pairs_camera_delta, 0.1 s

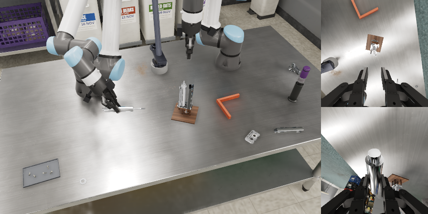R -192 -3 1206, 52 71 46, -1 -54 84, 23. L 118 -228 1151, 0 70 71, -7 71 -70, 28. Camera 1043, -1 -70 -72

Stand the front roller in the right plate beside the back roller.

R: position x=+29 y=-36 z=-19 rotation rx=-9.1 ry=-8.7 rz=-8.9 grip=-23 | L: position x=+6 y=-33 z=-37 rotation rx=+0.5 ry=-3.8 rz=-4.7
